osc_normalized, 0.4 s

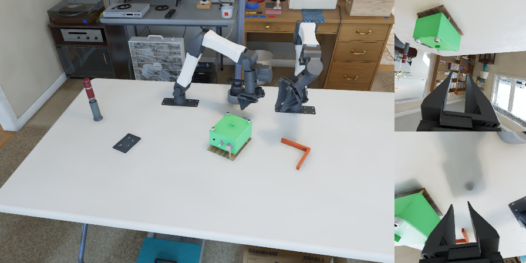R 178 46 83, 12 10 -99, -87 49 -6, 32. L 342 200 202, 50 -71 -50, 82 57 0, 32. Camera 1448 96 979, -75 -17 -64, -18 98 -5

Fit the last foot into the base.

[-0.149, 0.081, -0.243, -0.149, 0.147, 0.375, 0.14, 0.000, 0.000, 0.000, 0.000, 0.000, 0.000, 0.14]
